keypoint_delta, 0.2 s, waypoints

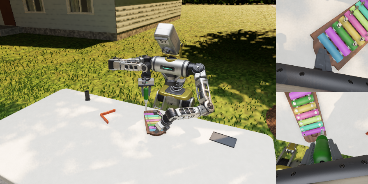R 47 647 1315, 0 100 1, -100 0 -3, 36. L 108 805 1087, -37 85 38, 72 0 69, 0. Base. Camera 835, -1 43 90, 100 2 0

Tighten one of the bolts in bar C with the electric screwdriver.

R501500500490500499510500499 L500504500500500500500500500 B500500500
